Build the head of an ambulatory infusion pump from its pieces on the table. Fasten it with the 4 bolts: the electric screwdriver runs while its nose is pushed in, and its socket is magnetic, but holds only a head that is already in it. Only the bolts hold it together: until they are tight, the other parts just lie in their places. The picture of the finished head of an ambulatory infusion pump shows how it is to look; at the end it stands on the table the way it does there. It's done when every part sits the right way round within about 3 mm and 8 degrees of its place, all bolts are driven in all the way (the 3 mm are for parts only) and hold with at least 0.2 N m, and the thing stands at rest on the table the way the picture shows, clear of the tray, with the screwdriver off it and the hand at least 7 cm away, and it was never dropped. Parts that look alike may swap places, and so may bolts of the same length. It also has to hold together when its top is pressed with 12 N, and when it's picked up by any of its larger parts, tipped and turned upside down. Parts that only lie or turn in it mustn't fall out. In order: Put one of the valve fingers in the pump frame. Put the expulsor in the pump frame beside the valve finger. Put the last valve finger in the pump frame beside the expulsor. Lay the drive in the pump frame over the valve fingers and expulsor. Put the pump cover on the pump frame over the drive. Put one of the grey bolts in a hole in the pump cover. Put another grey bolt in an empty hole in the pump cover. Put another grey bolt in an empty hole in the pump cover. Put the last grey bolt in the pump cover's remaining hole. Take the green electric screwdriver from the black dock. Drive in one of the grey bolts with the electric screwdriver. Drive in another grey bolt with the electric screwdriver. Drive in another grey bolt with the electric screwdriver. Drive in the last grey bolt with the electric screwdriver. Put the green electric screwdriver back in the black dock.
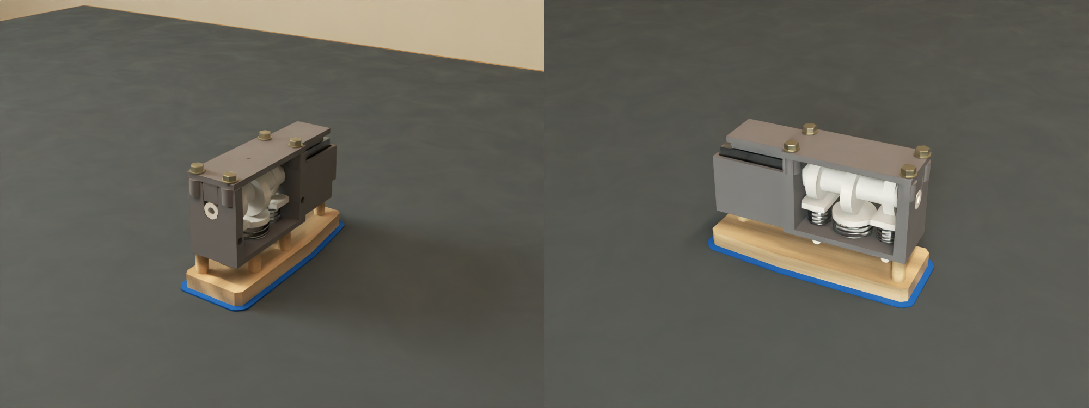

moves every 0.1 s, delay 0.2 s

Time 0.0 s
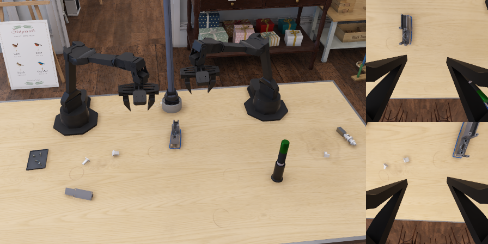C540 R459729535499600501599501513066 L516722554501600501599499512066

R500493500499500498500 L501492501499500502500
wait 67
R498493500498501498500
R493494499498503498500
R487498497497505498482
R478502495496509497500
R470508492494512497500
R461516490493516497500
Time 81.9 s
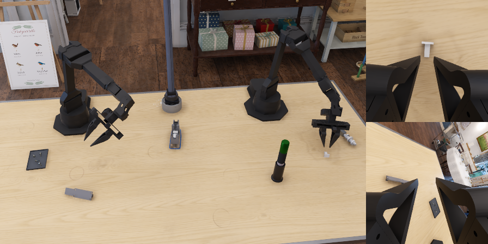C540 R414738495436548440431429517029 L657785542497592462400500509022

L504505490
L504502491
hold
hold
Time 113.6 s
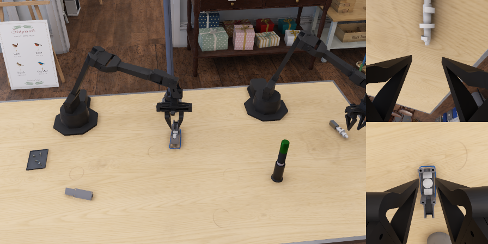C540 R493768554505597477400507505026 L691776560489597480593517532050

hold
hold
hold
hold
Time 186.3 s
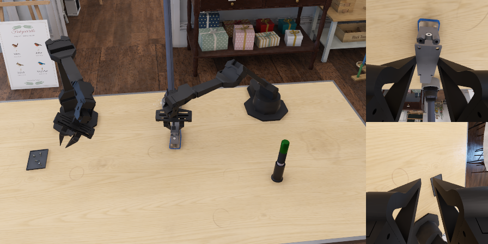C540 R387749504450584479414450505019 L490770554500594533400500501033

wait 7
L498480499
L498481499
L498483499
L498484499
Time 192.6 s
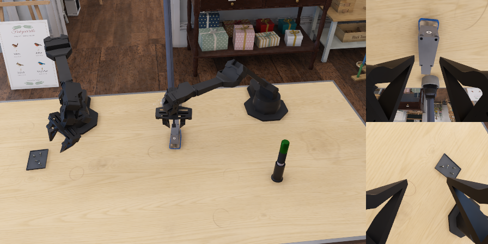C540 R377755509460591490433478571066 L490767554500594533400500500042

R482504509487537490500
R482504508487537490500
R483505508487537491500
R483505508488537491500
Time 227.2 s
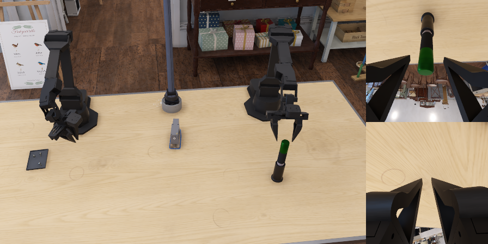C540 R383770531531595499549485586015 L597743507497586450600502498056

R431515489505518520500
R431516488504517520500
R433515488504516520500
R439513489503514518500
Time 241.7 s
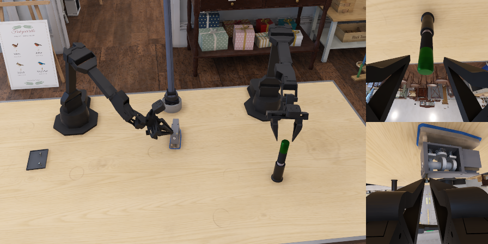C540 R489768547582554516482498598008 L597743507497586450600502498056

R498499498504502487500
R499499498504502489500
R499499498504501491500
R499499498503501494500
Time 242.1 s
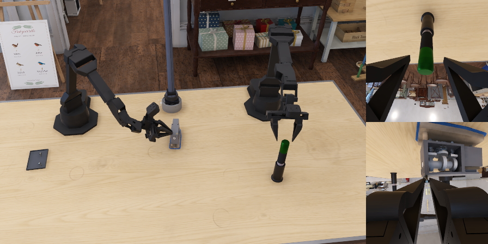C540 R488769547589543517482498598008 L597743507497586450600502498056

R499500499
hold
hold
hold
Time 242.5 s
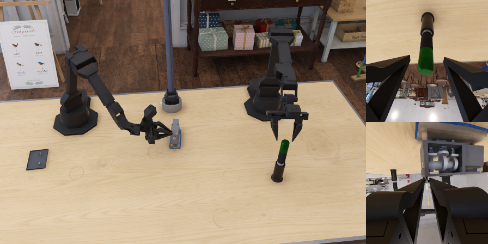C540 R488770546591538518482496598008 L597743507497586450600502498056

hold
hold
hold
hold
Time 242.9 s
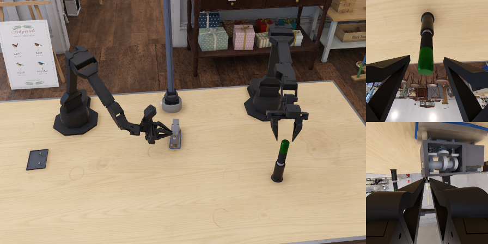C540 R488770546591538518483496598008 L597743507497586450600502498056

hold
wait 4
R500498499500500499514
R500498499500500499507
hold
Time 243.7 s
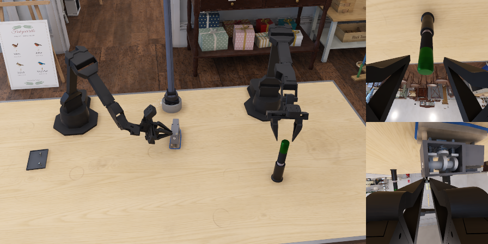C540 R488770546591538518483496598008 L597743507497586450600502498056

hold
hold
hold
hold
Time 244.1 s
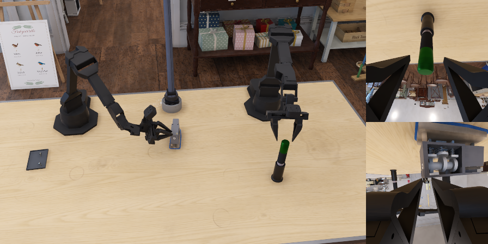C540 R488770547591538518482496598015 L597743507497586450600502498056

hold
hold
hold
hold
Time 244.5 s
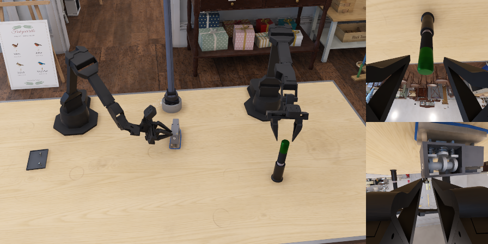C540 R488770547591538518482496598015 L597743507497586450600502498056

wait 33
R500493498
R499487498499500498500
R497481497499500497500
R494476497
R490472496499501497500
R484471495501502498500
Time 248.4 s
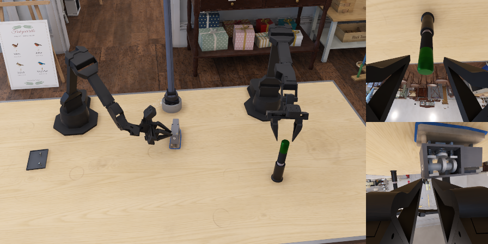C540 R487769546590539518482495598015 L597743507497586450600502498056

R476473493504505500500
R468476491509508502500
R461482489514512505500
R455488489520516508500
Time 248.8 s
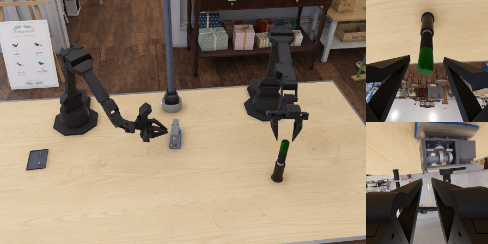C540 R481765545590540516487489599015 L597743507497586450600502498056

R451493490524519509500
R449497490526521510500
R448500490526523510500
R448501490526524510500
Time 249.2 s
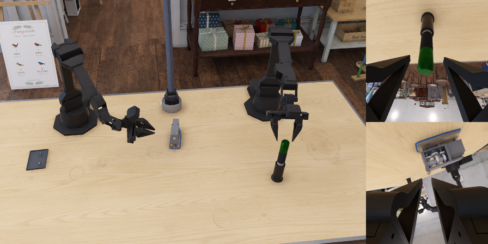C540 R466764541588546510510461592015 L597743507497586450600502498056

R448501490525525510500
R449502491525525510500
R449502491525525509500
R449503491524526509500
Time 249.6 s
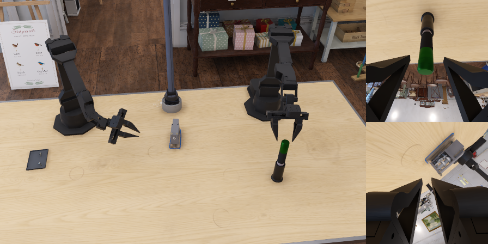C540 R449767538583556503540437567015 L597743507497586450600502498056

R449502491524527508500
R450502491523528508500
R451502492523528507500
R451503492522529507500
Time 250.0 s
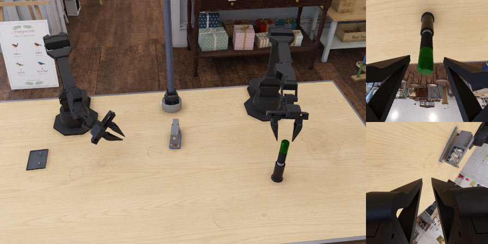C540 R433769535576565496563428529015 L597743507497586450600502498056

R451504492522530507500
R451504492521530507500
R451503491520531506500
R451501489518531506500
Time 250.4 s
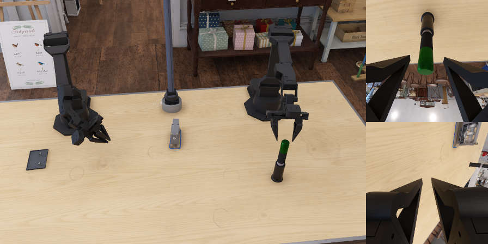C540 R417771532568573490572432485015 L597743507497586450600502498056

R452500488517532506500
R452501489517533505500
R452501489517533505500
R452502488517534505500
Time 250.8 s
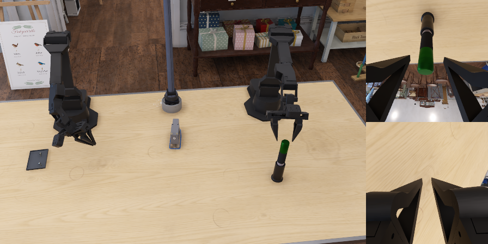C540 R401774529557581485562445444015 L597743507497586450600502498056

R452503488516534505500
R451503488515535505500
R451503488514535505500
R451502487514536505500
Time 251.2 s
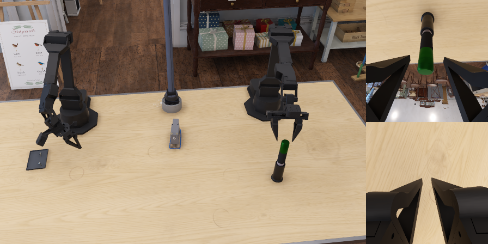C540 R386776526546587482535463414015 L597743507497586450600502498056

R452502487513536505500
R452502488512536505500
R452502488511536505500
R451502488510537505500
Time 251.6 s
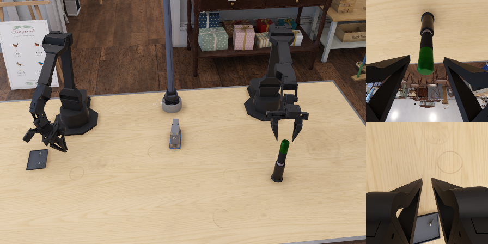C540 R371778524534592481497481402015 L597743507497586450600502498056

R451502488509537505500
R452502488508537505500
R455501489507534505500
R460500490506530505500
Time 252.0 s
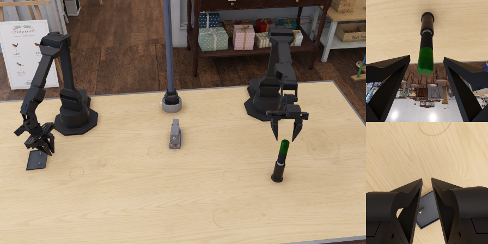C540 R357780521522596482456493410015 L597743507497586450600502498056

R466500491504525504500
R474499492502518504500
R482498493501512503500
hold
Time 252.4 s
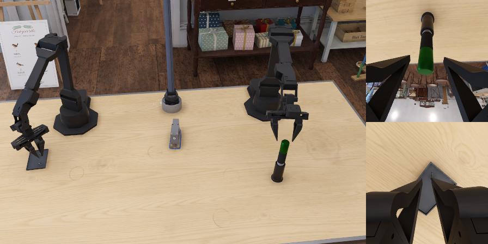C540 R346781520513598484431497428015 L597743507497586450600502498056

R493496494
hold
hold
hold
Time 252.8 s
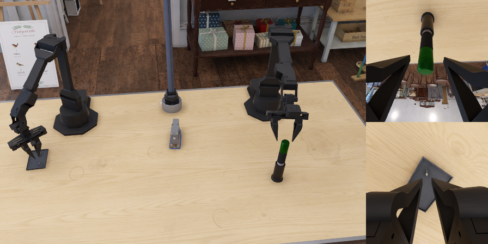C540 R345781519511598485427497431015 L597743507497586450600502498056

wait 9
R497497496
R499502497499499501500
R501508498499498500500
R502515498499497500500
R504519498500497500500
R504518497
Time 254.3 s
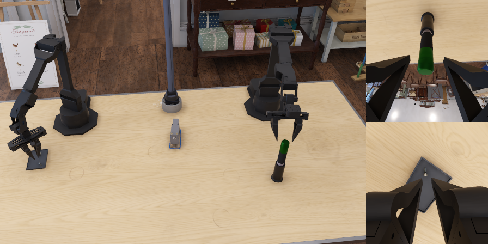C540 R344783519511598485428497430015 L597743507497586450600502498056

R504515497
R503511497499499500500
R502507498
hold
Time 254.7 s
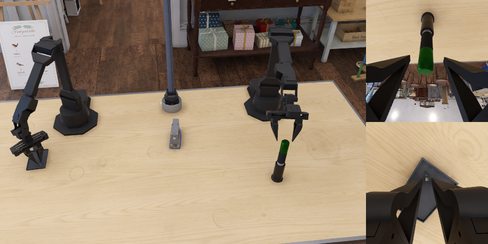C540 R345788519511598485429497429015 L597743507497586450600502498056

hold
hold
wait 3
R501500499499500500485
hold
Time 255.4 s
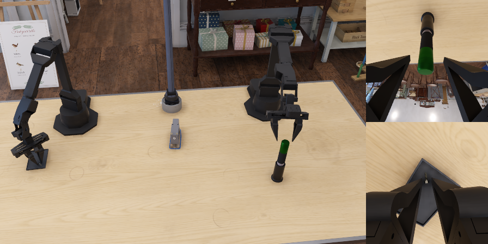C540 R346790518511598485430497429015 L597743507497586450600502498056

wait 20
R500498499
R498492496498500501500
R497486495
R498479494497499502500
R499472492496498502500
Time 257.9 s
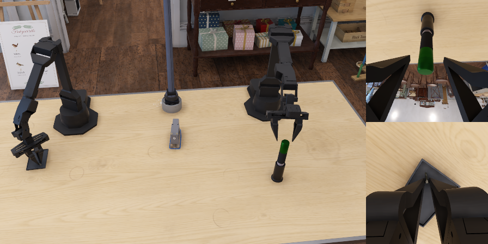C540 R346790518511598485430497429008 L597743507497586450600502498056

R504468491495494502500
R510466491494491502500
R516466490493486502500
R522468490493483501500
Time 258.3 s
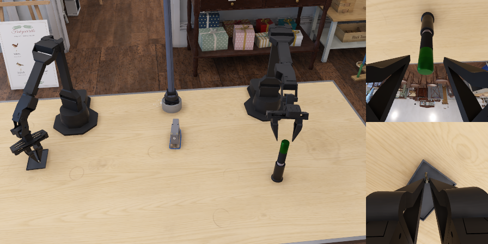C540 R347784518512598484432496427008 L597743507497586450600502498056

R528472492492480501500
R531474493492478501500
R532474490491477501500
R532474489491477501500
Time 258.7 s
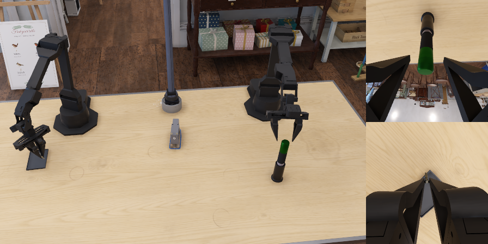C540 R354777517514597482447492416008 L597743507497586450600502498056

R532473488490477501500
R531472488489477501500
R532473489489477501500
R532473489489477501500
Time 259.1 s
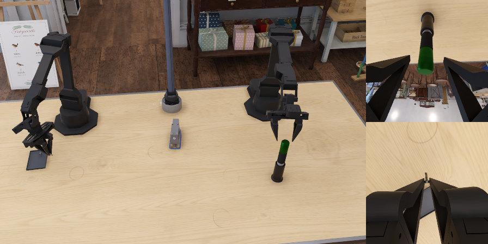C540 R364771515519596479471485405008 L597743507497586450600502498056

R532473490489477501500
R532473490489477501500
R533473491489478500500
R533474492489478500500
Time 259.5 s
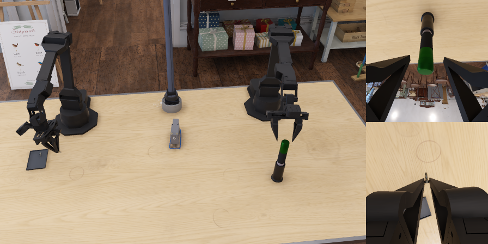C540 R374766513524594477497477403008 L597743507497586450600502498056

R533476494488478500500
R532479497488477501500
R532483501489477501500
R532486504489477501500
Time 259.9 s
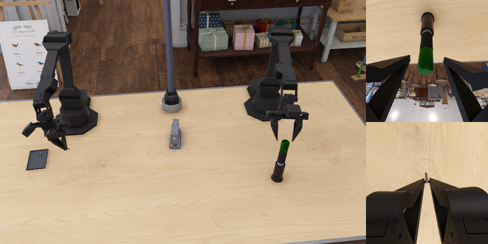C540 R384761512530592475521468408008 L597743507497586450600502498056

R532488506489478500500
R532489508488478500500
R532489509489478500500
R532489508488478500500
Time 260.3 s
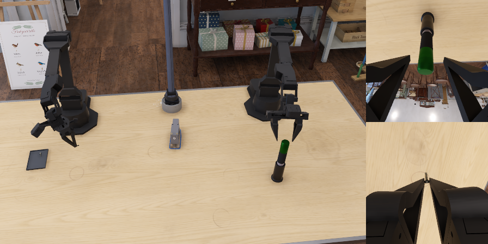C540 R394759514536590475545460420008 L597743507497586450600502498056

R532489508488478500500
R532489508488478499500
R533489509488479499500
R533488508488479499500
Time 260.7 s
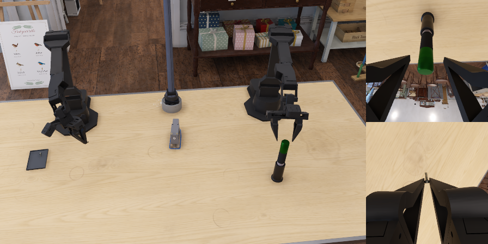C540 R404757517541588476564453439008 L597743507497586450600502498056

R534485507487479499500
R534483505486478499500
R535485505486478499500
R535487504487478498500
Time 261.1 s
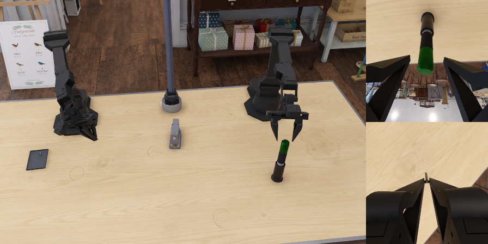C540 R414756520547585477576448462008 L597743507497586450600502498056

R535488505487479498500
R535489505488479498500
R536488505487479498500
R536488505487479498500
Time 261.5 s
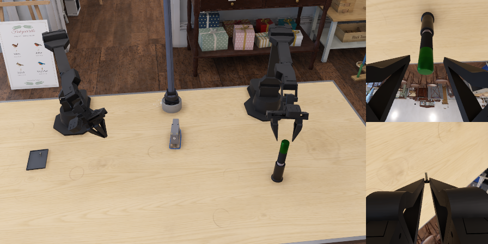C540 R425754523553582479582444489008 L597743507497586450600502498056

R536487506487479498500
R536487506487480497500
R536487507487480497500
R536487506486480497500
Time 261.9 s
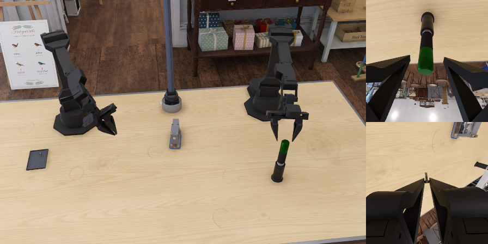C540 R435753527558580483581444516008 L597743507497586450600502498056

R537487507486479497500
R537487507486479496500
R537487508487480496500
R537488509487480496500
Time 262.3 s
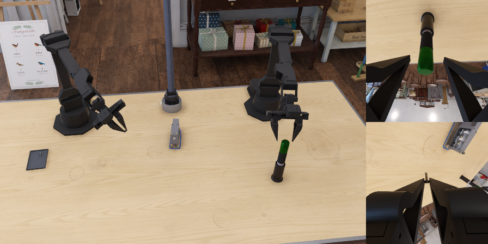C540 R445751530563577487573447543008 L597743507497586450600502498056

R537489511487480495500
R537491513486480495500
R536493516486480494500
R536496518487481494500
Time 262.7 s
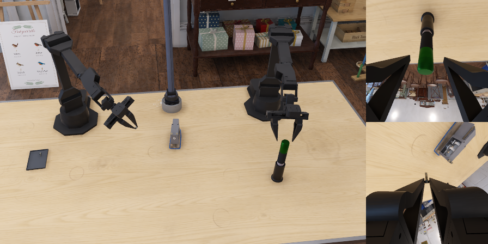C540 R456750534568573492559453566008 L597743507497586450600502498056

R536498521487481494500
R536499522487481494500
R536499524487481493500
R536499524487481493500
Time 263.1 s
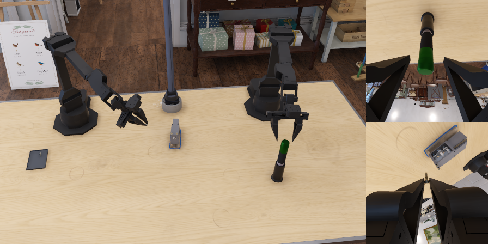C540 R466751541572569498539462584008 L597743507497586450600502498056

R536500524487482493500
R537500525486482493500
R537500526486482493500
R537500526486483493500
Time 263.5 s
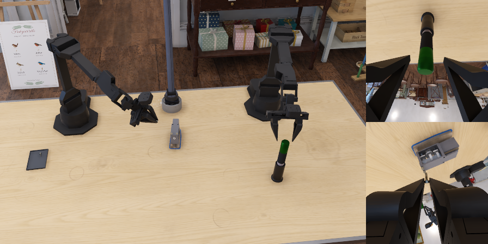C540 R476754549575566505517473595008 L597743507497586450600502498056

R536501524487484494500
R534503522488486494500
R530505518490488495500
R525506513492492495500
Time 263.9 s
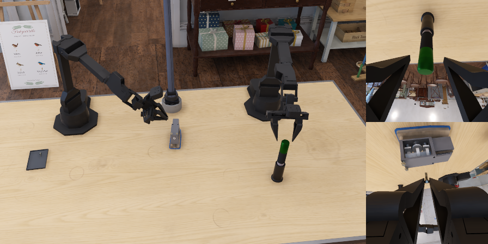C540 R487757558577563511495488599008 L597743507497586450600502498056

R520506508495495496500
R516506503497498497500
R513504500
R510501499
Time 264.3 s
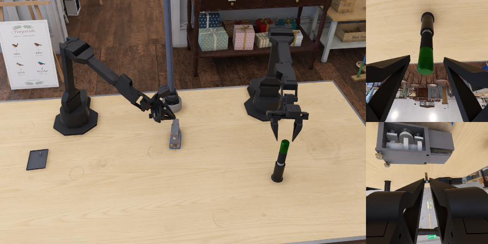C540 R493761563577562514485497599008 L597743507497586450600502498056

R508497499
R507495499
hold
hold
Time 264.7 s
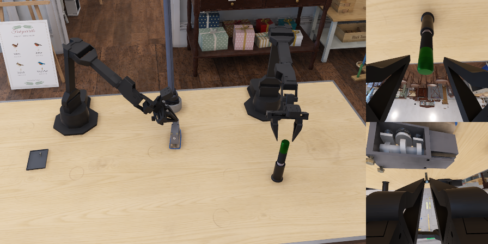C540 R495764563577562514485497599008 L597743507497586450600502498056

hold
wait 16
R507493498
R508495498500501498500
R508496498
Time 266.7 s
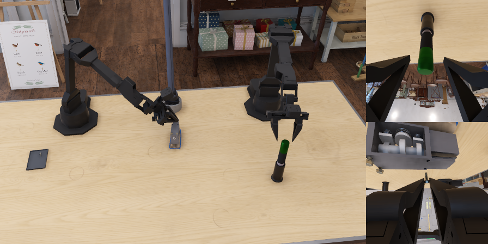C540 R495765563577562514485497599008 L597743507497586450600502498056

R508496499499500498500
R508495499
R507494499499500498500
R506494499
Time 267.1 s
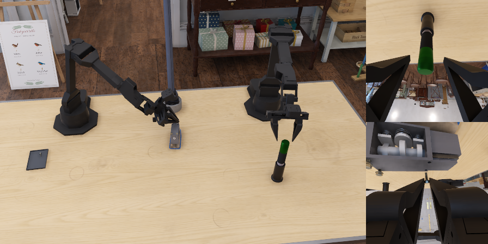C540 R496766563577562514485496599008 L597743507497586450600502498056

R506495499
hold
R506495500500500499500
hold
